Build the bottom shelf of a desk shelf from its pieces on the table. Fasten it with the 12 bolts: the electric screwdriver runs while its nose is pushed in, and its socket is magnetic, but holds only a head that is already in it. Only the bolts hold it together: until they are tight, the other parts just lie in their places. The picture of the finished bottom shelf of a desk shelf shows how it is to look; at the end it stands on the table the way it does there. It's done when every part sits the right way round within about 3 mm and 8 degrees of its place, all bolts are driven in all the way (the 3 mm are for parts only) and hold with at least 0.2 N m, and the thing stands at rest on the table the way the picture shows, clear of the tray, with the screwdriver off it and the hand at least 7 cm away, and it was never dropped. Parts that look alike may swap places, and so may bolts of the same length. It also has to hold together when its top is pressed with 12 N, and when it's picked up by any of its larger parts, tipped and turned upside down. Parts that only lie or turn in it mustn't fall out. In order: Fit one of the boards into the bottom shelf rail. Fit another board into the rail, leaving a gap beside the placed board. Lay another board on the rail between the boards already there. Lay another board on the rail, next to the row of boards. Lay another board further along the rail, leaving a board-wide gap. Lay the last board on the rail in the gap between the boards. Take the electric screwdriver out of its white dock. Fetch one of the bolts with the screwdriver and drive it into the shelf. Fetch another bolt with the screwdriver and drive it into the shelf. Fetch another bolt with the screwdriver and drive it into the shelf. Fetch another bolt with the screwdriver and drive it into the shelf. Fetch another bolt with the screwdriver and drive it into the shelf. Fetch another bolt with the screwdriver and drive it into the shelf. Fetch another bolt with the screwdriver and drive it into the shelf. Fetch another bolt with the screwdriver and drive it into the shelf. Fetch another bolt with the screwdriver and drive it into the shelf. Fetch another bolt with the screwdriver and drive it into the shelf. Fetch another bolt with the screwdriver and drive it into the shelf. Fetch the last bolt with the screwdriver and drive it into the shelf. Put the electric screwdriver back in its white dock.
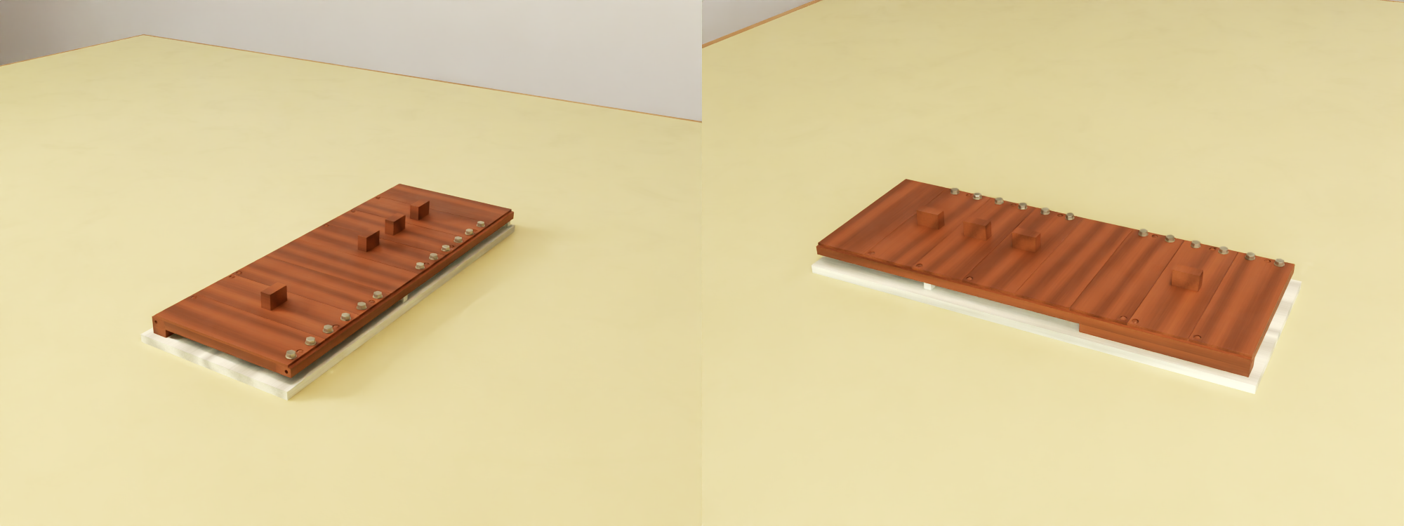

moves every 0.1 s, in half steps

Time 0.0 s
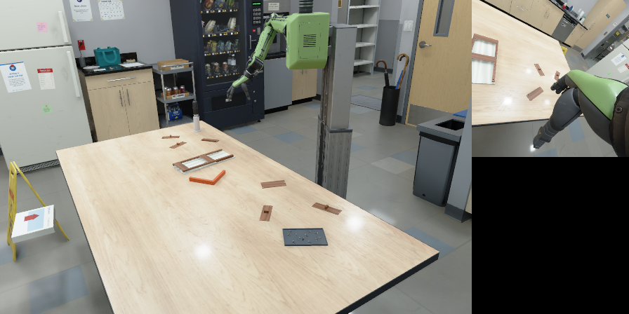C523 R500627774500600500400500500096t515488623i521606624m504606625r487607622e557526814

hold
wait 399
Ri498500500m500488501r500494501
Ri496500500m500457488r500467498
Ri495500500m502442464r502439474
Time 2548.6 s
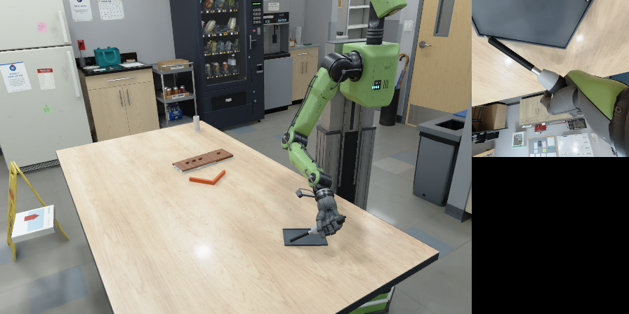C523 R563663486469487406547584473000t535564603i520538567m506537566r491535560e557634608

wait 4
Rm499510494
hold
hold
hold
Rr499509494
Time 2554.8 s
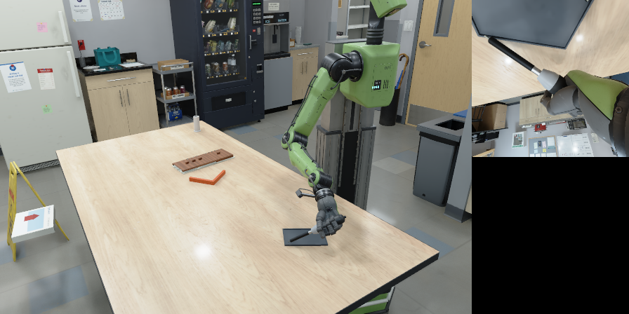C523 R563663486469487406547584473000t535564603i520538567m505537566r490535560e557634608

R502486503
R501478504
R501476504
R502474503
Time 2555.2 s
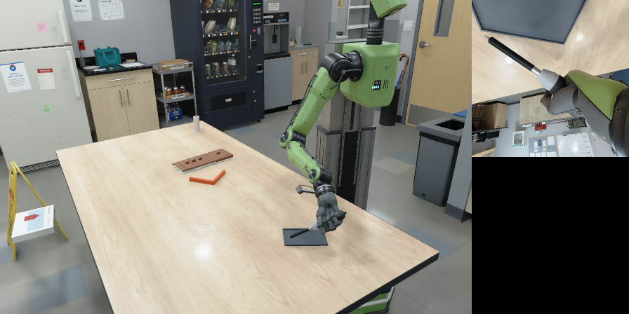C523 R563659486468487406547584473000t535564603i520538567m505537566r490535560e555633608

R502474503500500500500
R494476499498500497500
R478480494494500492500
R457480488489500486500
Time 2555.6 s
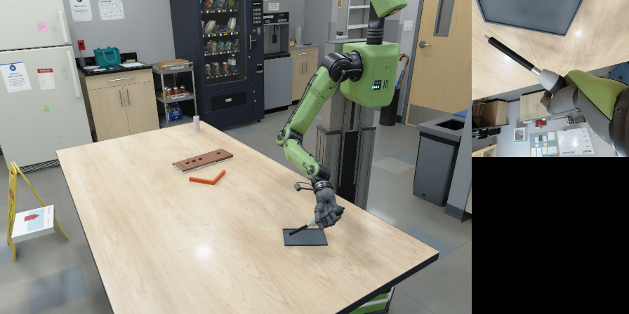C523 R560654485468485407550581469000t535564603i520538567m505537566r490535560e551631607

R440476481484498479500
R428474480483496475500
R427474484485496471500
R430476488488494469500
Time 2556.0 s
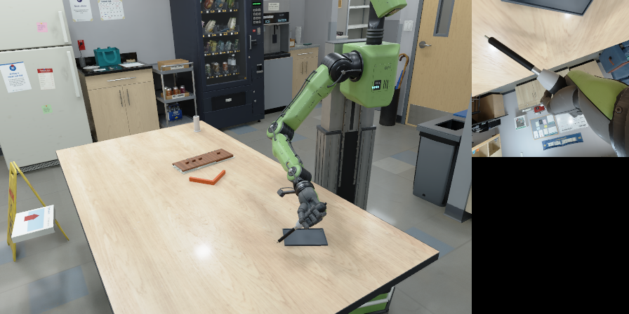C523 R545649481466480408565566462000t535564603i520538567m506537566r490535560e541623605

R431476493491494469500r499509494
R431478496494492469500
R430478498495492468500
R433478502497492467500
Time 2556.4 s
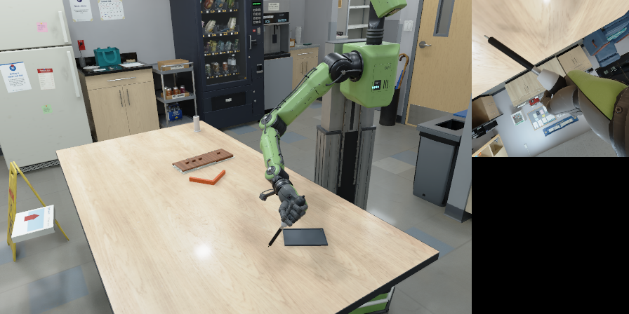C523 R530645480467483407580547463000t535564603i520538567m505537566r490536560e533614602

R434478506500492464500
R435480510503492465500
R435480515503494465500
R436480519506494465500m500510493
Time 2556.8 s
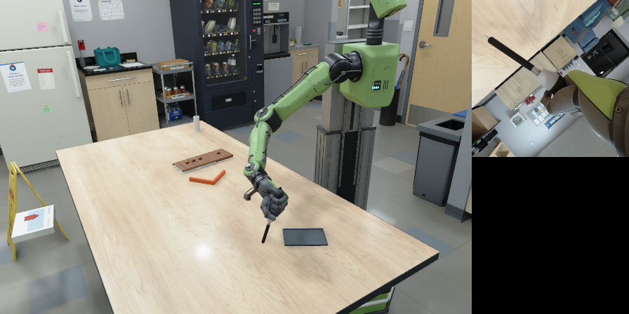C523 R518642482469491405590528468000t535564603i520538567m505537566r490536560e528607600

R436476522506494465500
R443482524507494467500
R455482520506496472500
R470488513504498482500
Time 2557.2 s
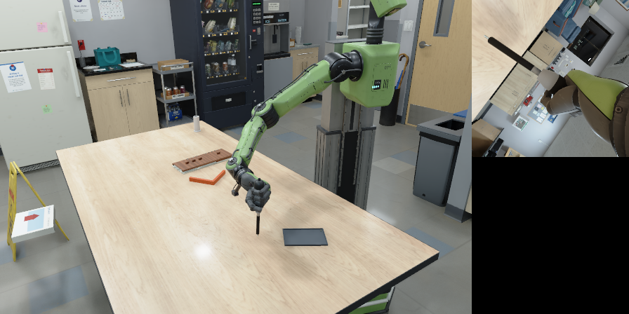C523 R505638487472503404596505473000t535564603i520538567m506537566r490536560e525601598

R486492505i500506490r499509493
R498498501502500499500
hold
R500498500
R500498500i501506491
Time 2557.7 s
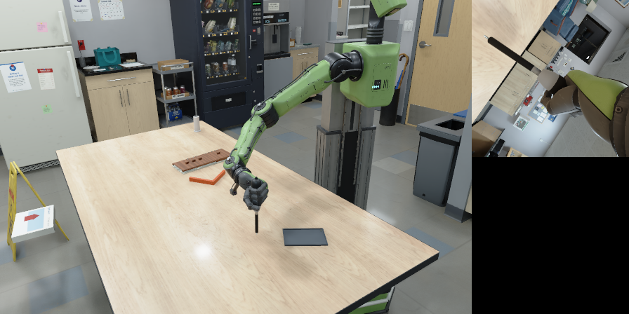C523 R504637487472504404596504473000t535564603i520538567m506537566r490535560e525601598

hold
hold
R504498499 B500500504
R518496494502498499500 B500500517
R546492482502496499500r500509494 B500500535
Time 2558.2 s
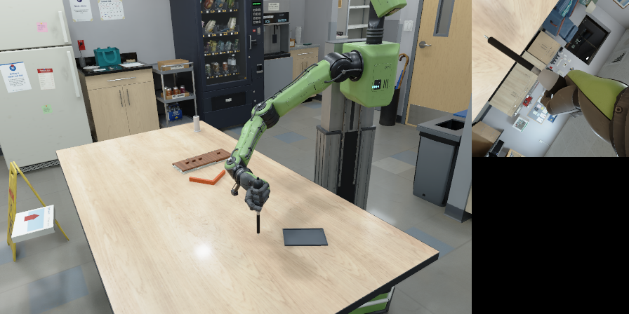C523 R508637485474504403597504475000t535564603i520538567m506537566r490535559e526601596

R575486472499494498500 B500500552
R586484474499494498500 B500500562
R576484484499494498500 B500500567
R548488496 B500500565
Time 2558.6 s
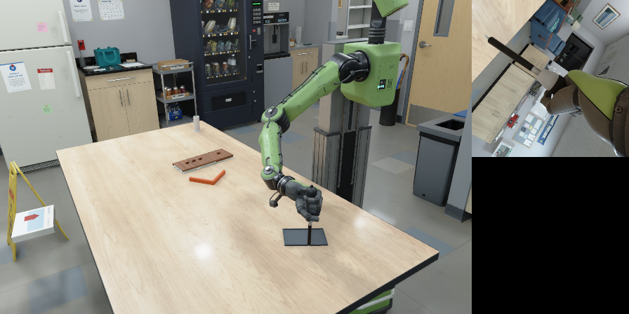C523 R553635463495503400600503495000t535564603i520538567m506537566r491535560e535602579

B500500558
R484502502m500511494 B500500545
R453508501503502500500 B500500529
R426510499504504502500 B498500511
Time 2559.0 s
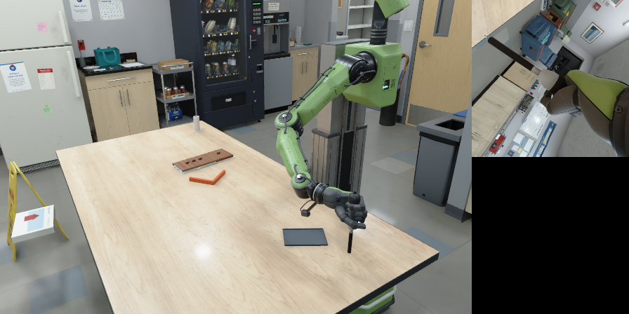C523 R577635454508503400600502508000t535564603i520538567m506537566r491535560e544602566

R413510502502506503500 B490500501
R422510507501506502500 B476500498
R447502511r499509494 B461500499
R475496510 B449500499
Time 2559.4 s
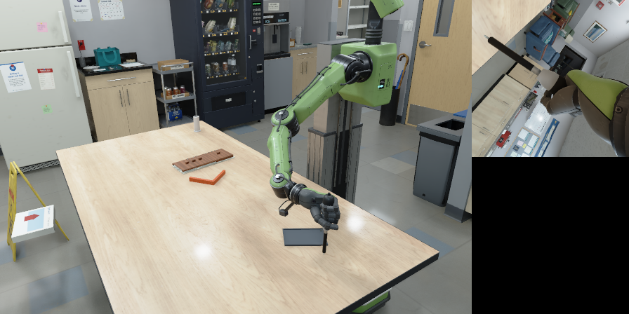C523 R557638460506505400600504506000t535564603i520538567m506537566r491535560e540601572

R492494506500502500500 B442500500
B440500500
B443500500
Ri500507492m499510494 B450500500
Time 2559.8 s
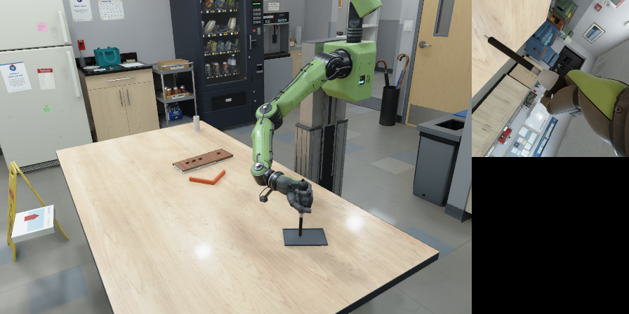C523 R543637482505504400600504505000t535564603i520538567m506537566r490536560e527601593

B461500500
R504500499 B476500500
B490500499
R499502496 B499500495
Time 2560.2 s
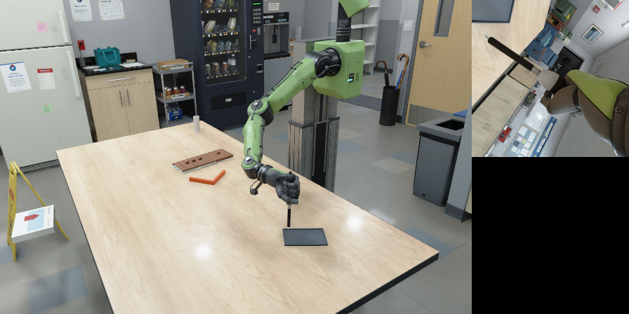C523 R537637493505504400600504505000t535564603i520538567m505537566r490536560e521601603

R486504498503502500500i501506491 B501500487
R466502506502504499500 B501500477
R450502514500504500500m500510493 B500500468
R445504517500504500500 B500500461
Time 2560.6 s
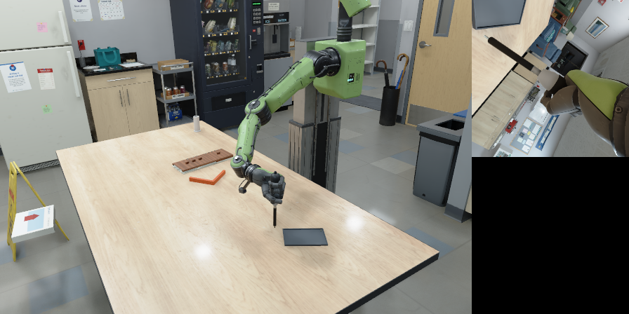C523 R520638498497504400600503497000t535564603i520538567m505537566r490536560e517600608

R448506518500504500500 B500500454
R452504517502504499500 B500500446
R453504521500506500500r499508493 B500500439
R456502524500506500500 B500500434
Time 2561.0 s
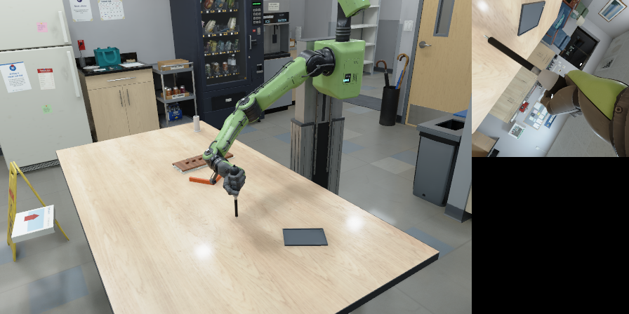C523 R484640519479504402598503479000t535564603i520538567m505537566r490536560e508600623

R461502525 B500500429
R470500523500504500500m501510494 B500500424
R474500522500504500500 B500500420
R480498523500504500500 B500500418
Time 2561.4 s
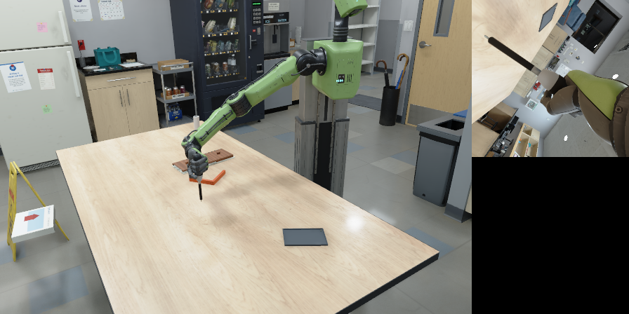C523 R445640557455504411590503456000t535564603i520538567m506537566r490535559e498600646

R486500521500504500500 B500500416
R489500516r499509494 B500500414
R493500511 B500500414
R498498507m499511494 B500500415
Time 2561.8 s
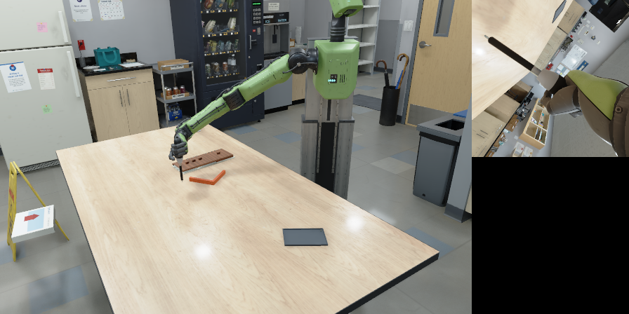C523 R419640606433503425575503434000t535564603i520538567m506537566r490535559e493601674

B500500416
R502498496 B500500418
R505498486 B500500423
R506498478502498499500 B500500427
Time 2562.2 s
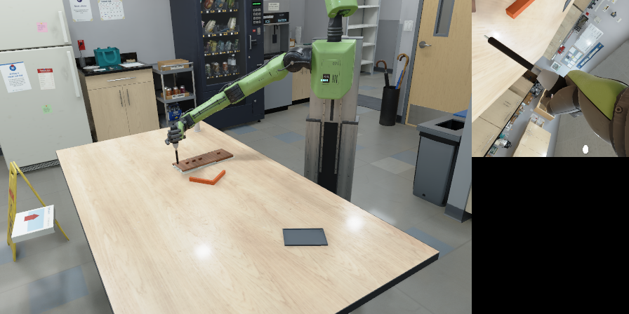C523 R407640653418503443557503418000t535564603i520538567m505537566r490535559e496601703

R506496472 B500500432
R507496469502498499500 B500500437
R507496464502496499500 B500500444
R508494458502496499500 B500500451
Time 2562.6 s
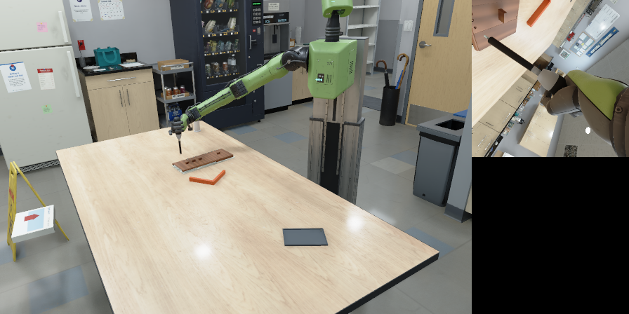C523 R406640685410504457543503410000t535564603i520538567m505537566r490535559e502601725

R504494454502496499500 B500500458
R505494451502496499500 B500500466
R507492447502496499500r500509494 B500500475
R508492445500494497500 B500500483
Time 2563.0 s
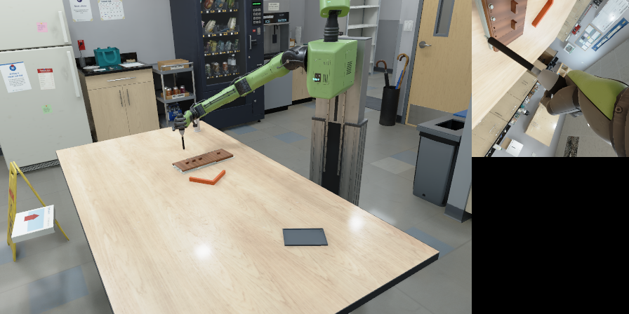C523 R408639697407504464536504407000t535564603i520538567m505537566r490535559e508600737

R509492443500494497500i501507492 B500500492
R511492446
R509492453500496500500
R508494468
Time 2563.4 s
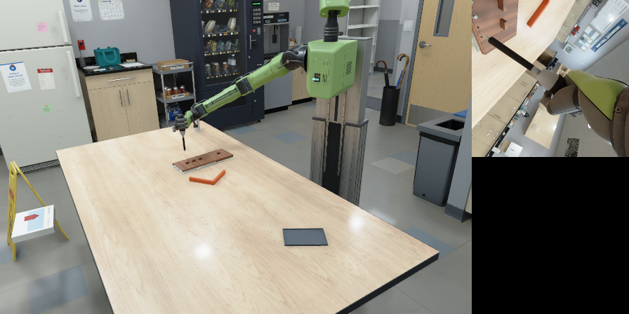C523 R410638690407505463537504407000t535564603i520538567m505537566r491535559e510601739

R505494484r499509494
R504496495
hold
hold
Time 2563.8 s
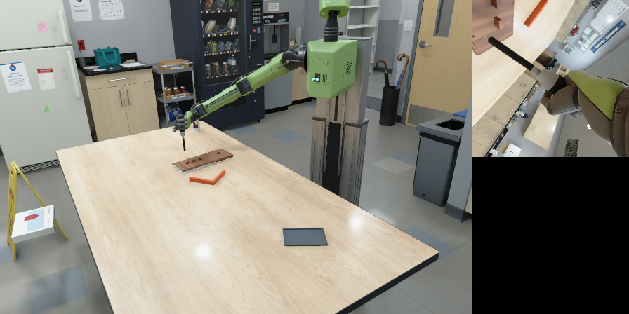C523 R410638686408504462538503408000t535564603i520538567m505537566r490535560e510601739

hold
Rm500510494
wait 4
R502498499
R502508499500502500500
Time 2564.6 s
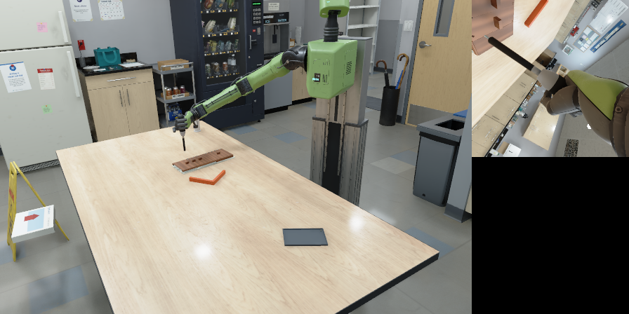C523 R410638686408504462538503408000t535564603i520538567m505537566r490535560e510601739

R502518499500506500500i500506491
R500522500500508500500
R500520500500508500500
R500514500
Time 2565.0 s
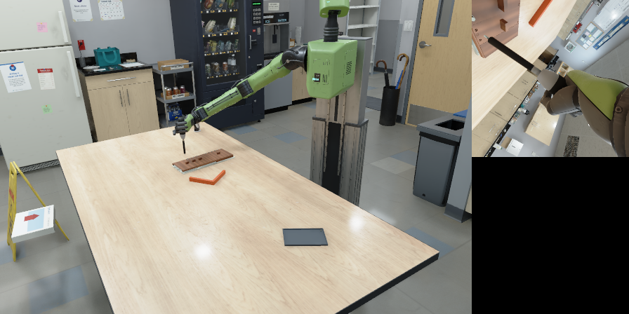C523 R410641686406503466534503406000t535564603i520538567m505537566r490535560e511604737

hold
R502498499
hold
hold
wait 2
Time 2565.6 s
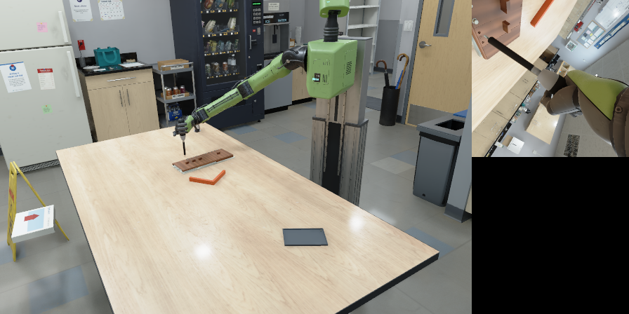C523 R410643686406503467533503406000t535564603i520538567m505537566r490535560e511605737

Rr499509494
hold
hold
hold
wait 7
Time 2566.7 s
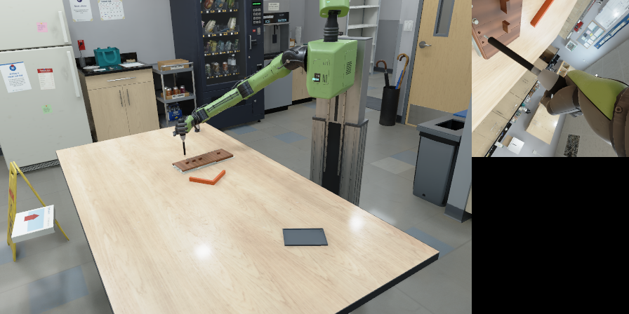C523 R410643686406503467533503406000t535564603i520538567m505537566r490535560e511605737

hold
hold
hold
Ri501507491
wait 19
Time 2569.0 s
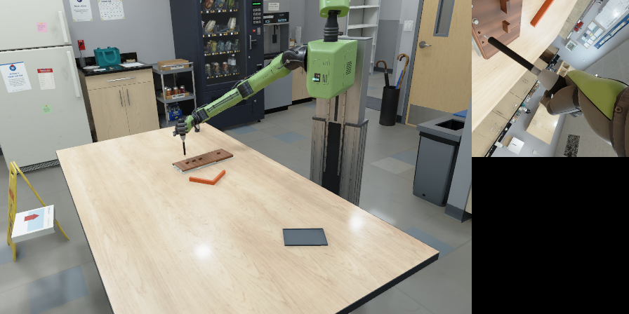C523 R410643686406503467533503406000t535564603i520538567m505537566r490535560e511605737

hold
hold
hold
hold
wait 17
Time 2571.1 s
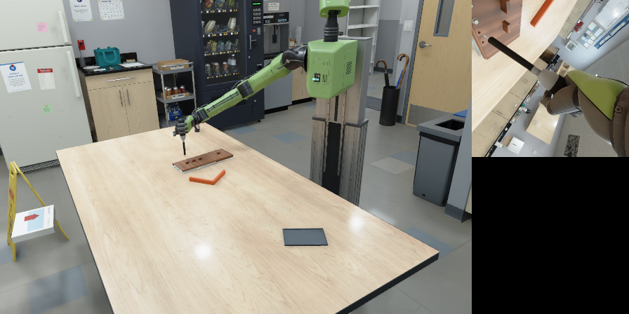C523 R410643686406503467533503406000t535564603i520538567m505537566r490535560e511605737

hold
hold
hold
Rr500509494
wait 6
Rr499509494
hold
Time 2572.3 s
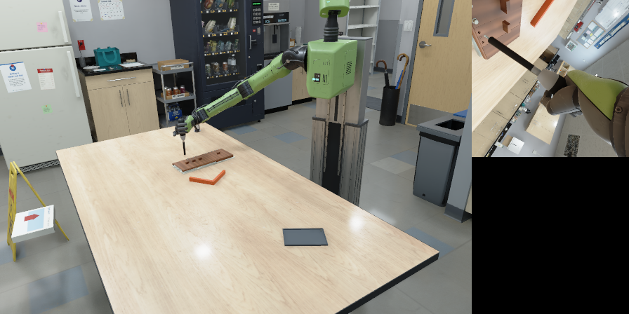C523 R410643686406503467533503406000t535564603i520538567m505537566r491535560e511605737

R499502498499502498500
R498506497499504498500
R498510494502506499500
R498510494502506499500
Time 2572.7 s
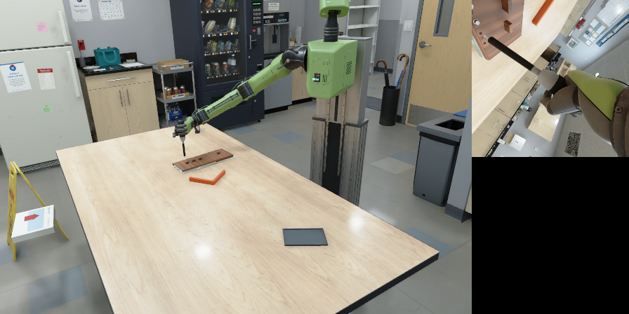C523 R410644685405504470530503405000t535564603i520538567m505537566r491535560e511606736

R498508494500506500500
R498508494500506500500
R498506494
hold
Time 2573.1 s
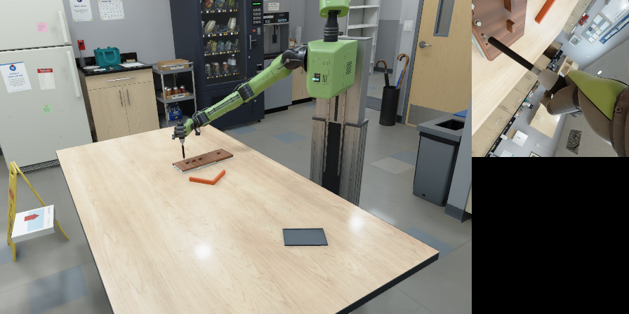C523 R409646684404503473527503404000t535564603i520538567m505537566r491535560e512608734

R502498499
hold
hold
hold
hold
hold
hold
Ri500507491
Rr499509494
hold
hold
Rm501510494
hold
hold
hold
Rm500510494
hold
Rm499510494
hold
hold
hold
Ri501507491
hold
hold
hold
hold
hold
hold
Rr499509493
hold
hold
hold
hold
hold
hold
Rr499509494
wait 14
Rr500509494
hold
Rm501510494
hold
hold
hold
Rr499509494
Rm499510494
hold
hold
R502500499
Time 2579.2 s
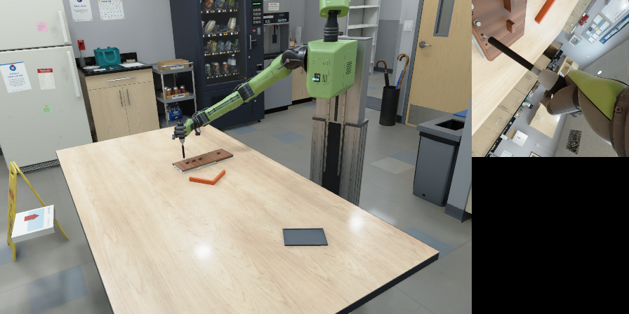C523 R409646684404503473527503404000t535564603i520538567m505537566r491535560e512608734

R503502500
R501502502
R500500500499502498500
R500500497
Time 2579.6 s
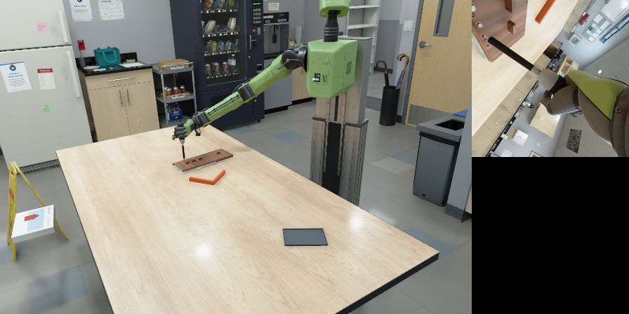C523 R409647685404503474527502404000t535564603i520538567m505537566r491535560e512609733

hold
R504498499502500499500
hold
R502498503r499509494
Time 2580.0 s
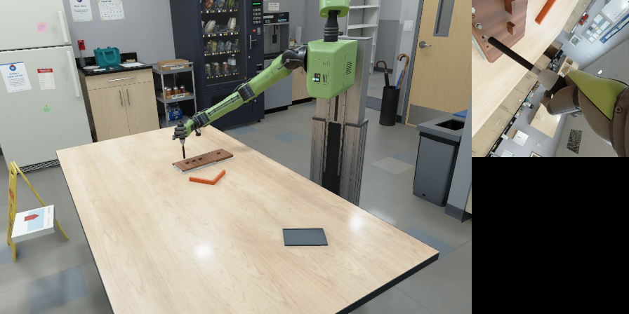C523 R409647684404504473527503404000t535564603i520538567m505537566r491535560e512609734

R501500504
R498498501
hold
R499500498
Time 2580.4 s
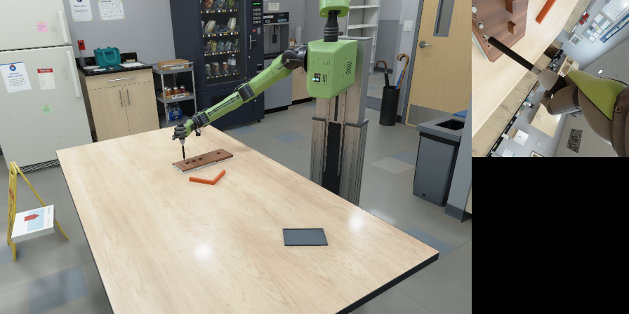C523 R409647685404504474526503404000t535564603i520538567m505537566r490535560e512609733

R502500499
hold
R501502502500500500500
R500502500
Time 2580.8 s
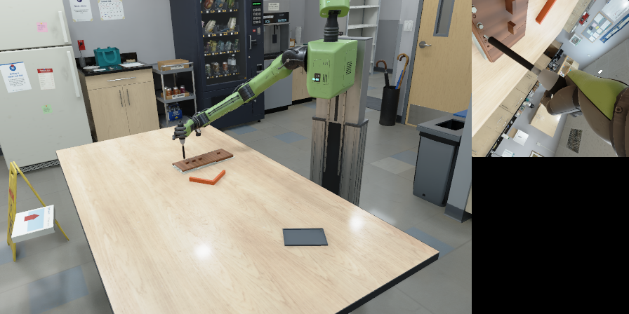C523 R409647685404503474526503404000t535564603i520538567m505537566r490535560e512609733

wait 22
Rm501511494
hold
hold
hold
hold
Rm500510494
hold
Rm499510494
hold
hold
hold
Rr500509493
hold
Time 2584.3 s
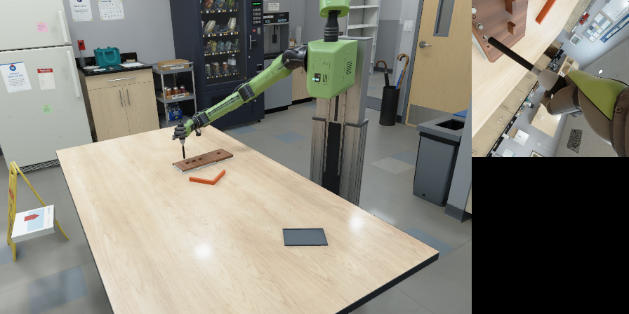C523 R409647685404504474526503404000t535564603i520538567m505537566r490535560e512609733

hold
hold
hold
hold
hold
Rr499509494
hold
hold
hold
hold
hold
hold
hold
Rm501510494
hold
hold
hold
hold
Rm500510494
hold
Rm499510494
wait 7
R500500500i501507492
R500496500
R499492498500498500500
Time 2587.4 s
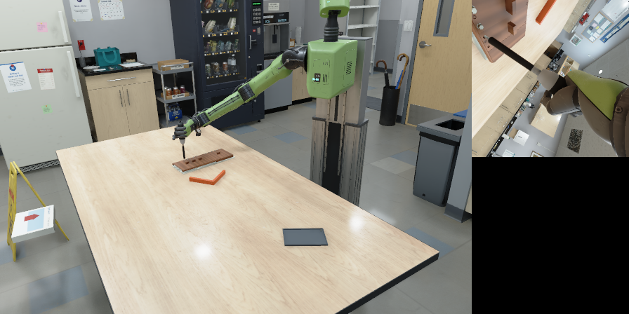C523 R409647685404504474526503404000t535564603i520538567m505537566r490535560e512609734

R499488498
R502490499
R502496499
Rm500510494
